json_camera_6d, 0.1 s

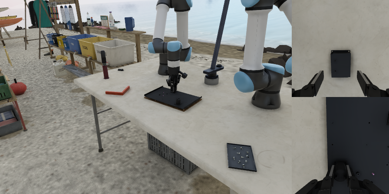R 185 -62 1415, 6 91 41, -68 34 -65, 26. L 676 136 873, 6 91 42, 66 28 -70, 77. Camera 590, -6 -91 -41
{"right": {"position": [0.185, -0.062, 1.415], "rotation": [0.735, 0.241, -0.634, -0.675, 0.342, -0.653], "gripper": 0.026}, "left": {"position": [0.676, 0.136, 0.873], "rotation": [0.748, -0.316, 0.584, 0.661, 0.280, -0.696], "gripper": 0.077}}

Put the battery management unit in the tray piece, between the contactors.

{"right": {"position": [0.185, -0.060, 1.416], "rotation": [0.735, 0.241, -0.634, -0.675, 0.341, -0.654], "gripper": 0.016}, "left": {"position": [0.677, 0.157, 0.883], "rotation": [0.742, -0.317, 0.590, 0.667, 0.269, -0.694], "gripper": 0.077}}
